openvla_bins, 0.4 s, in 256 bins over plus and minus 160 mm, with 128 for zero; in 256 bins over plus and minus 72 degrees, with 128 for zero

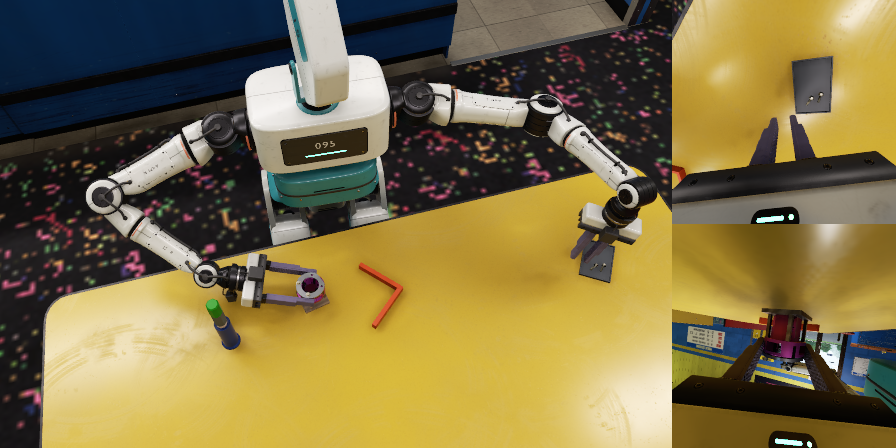R -65 160 1471, 98 14 13, 5 -84 54, 72. L 618 78 1467, -12 56 82, 94 32 -8, 22. Base. Camera 1379, -5 -54 -84

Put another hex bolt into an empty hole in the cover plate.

128 128 128 128 128 128 130 182 124 140 130 153 141 45 128 128 128
